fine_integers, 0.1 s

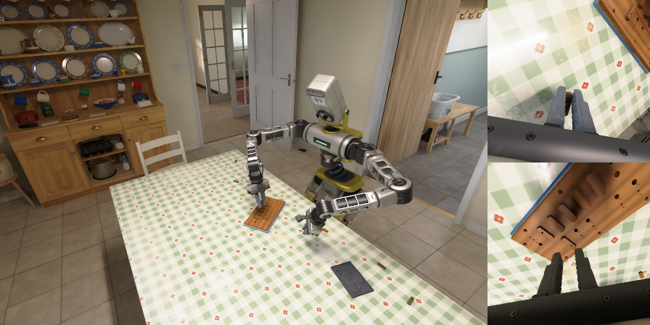R 494 -22 96, -1 31 -95, -100 3 1, 19. L 434 234 73, -1 -47 -88, -59 -71 38, 11. Base. Camera 1137 886 936, -46 -76 -47, -84 54 -5
49441,-2158,9553,-20263,20852,3354,1928,43408,23354,7316,25396,-8269,1916,1075,0,0,0

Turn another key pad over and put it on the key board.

47599,-1596,11679,-16770,22591,5576,1928,42918,20524,9442,23265,-6109,2269,25,-5,4,-1
